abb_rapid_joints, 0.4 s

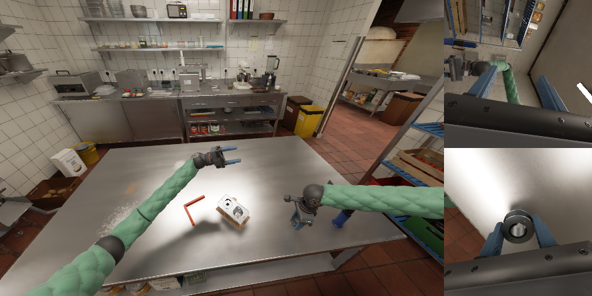R joints 80 81 -116 129 66 -60 -18, 477 -418 824, 2 8 -100, 95 -31 -1, 48. L joints 38 18 -47 93 140 -54 8, 710 -159 1084, -25 -92 30, 7 30 95, 70. Torso joints 754. Camera 148 -17 1530, 81 -10 -58, -13 -99 0
T_ROB_R: MoveAbsJ [80.5,81.0,-116.3,129.1,65.6,-59.8,-18.2], vmax, fine, tool0;
T_ROB_R: g_MoveTo 48.4;
T_ROB_L: MoveAbsJ [37.9,17.6,-46.5,93.5,139.7,-54.4,7.9], vmax, fine, tool0;
T_ROB_L: g_MoveTo 70.1;
Set_torso [754.3];

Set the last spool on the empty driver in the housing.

T_ROB_R: MoveAbsJ [82.6,81.4,-110.5,128.4,80.4,-51.1,-26.8], vmax, fine, tool0;
T_ROB_R: g_MoveTo 38.2;
